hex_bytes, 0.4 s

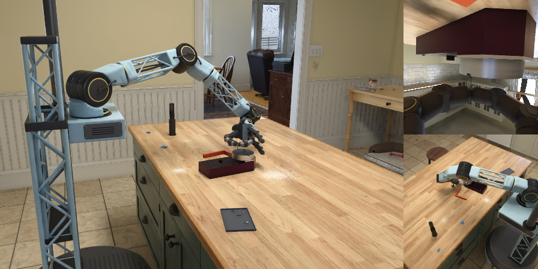R 165 501 1645, -31 27 -91, 95 0 -32, 0, tips 0 -13 158, 30 112 166, 0 9 160, -30 112 166. Camera 1362, 0 26 96, 100 0 0

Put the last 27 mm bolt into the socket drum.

8087FB7D7800800800FFF800800800800800800800800800800800800
